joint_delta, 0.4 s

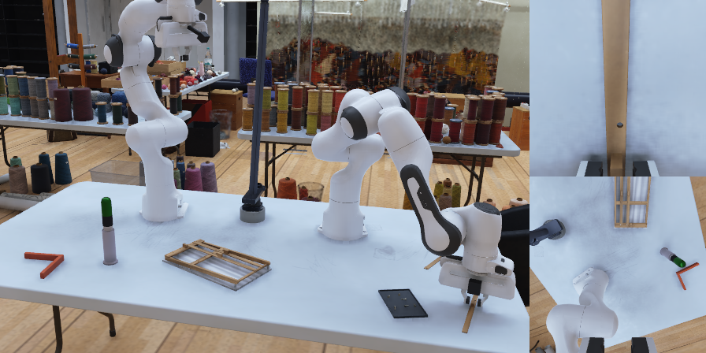R joints 58 -36 -9 104 -6 112 -197, 289 -167 647, 0 0 -100, 91 -42 0, 20. L joints -10 45 -32 112 41 34 -85, 497 765 19, 0 1 -100, 26 97 1, 22. Camera 1976 465 808, -93 -20 -30, -21 98 2

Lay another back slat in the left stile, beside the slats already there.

R500500500500500500501500 L498502503500503497499500
